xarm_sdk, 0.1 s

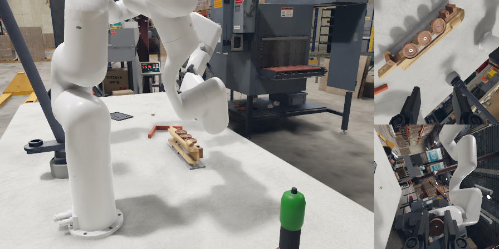R 397 -30 1039, 1 96 29, 24 -29 93, 22. L 440 70 991, -54 -29 -79, -40 -74 54, 46. Camera 37 -1019 1201, 34 90 -29, 94 -35 -1
right.set_servo_cartesian([397.1, -29.8, 1039.4, 72.6, -13.4, -176.7])
right.set_gripper_position(206)
left.set_servo_cartesian([440.2, 69.8, 990.8, 145.7, 16.9, -39.2])
left.set_gripper_position(437)

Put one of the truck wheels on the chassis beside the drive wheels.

right.set_servo_cartesian([395.5, -24.7, 1042.8, 69.3, -14.8, -175.4])
right.set_gripper_position(161)
left.set_servo_cartesian([442.0, 70.1, 1002.5, 147.8, 25.3, -24.3])
